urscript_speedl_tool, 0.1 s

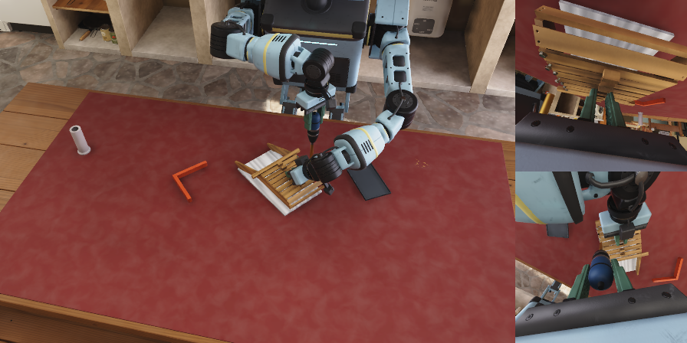R 141 954 1069, 0 100 0, -80 0 -60, 36. L 78 1138 1033, -43 70 56, -79 0 -61, 17. Base. Camera 1241, -2 74 67, 100 3 0

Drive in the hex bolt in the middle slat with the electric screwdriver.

speedl(in_tool([0.000, 0.000, 0.000, 0.00, 0.00, 0.00]), a=5) # right
rq_move(194) # right
speedl(in_tool([0.000, 0.000, 0.000, 0.00, 0.00, 0.00]), a=5) # left
rq_move(233) # left
set_base([0.000, 0.000, 0.00])
